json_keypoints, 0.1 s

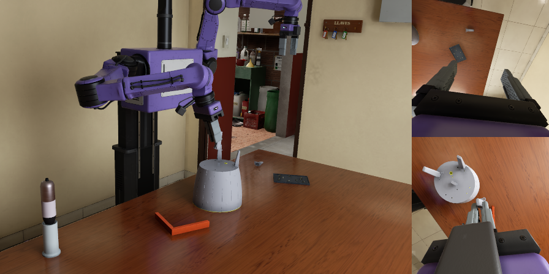R 515 -241 271, 17 28 -95, 96 -28 9, 10. L 405 427 522, 0 0 -100, 1 100 0, 94. Base. Camera 1288 -1297 619, -59 77 -26, 79 62 4
{"right": {"points": [494.7, -274.2, 384.4, 500.7, -236.7, 269.6, 529.5, -245.3, 272.2]}, "left": {"points": [405.1, 427.0, 642.2, 405.3, 484.2, 522.3, 404.7, 370.2, 522.1]}, "base": [0.0, 0.0, 0.000]}

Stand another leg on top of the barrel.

{"right": {"points": [487.8, -273.6, 377.3, 482.7, -231.8, 264.0, 510.8, -234.3, 265.3]}, "left": {"points": [405.1, 427.0, 642.1, 405.3, 484.2, 522.2, 404.7, 370.2, 522.1]}}
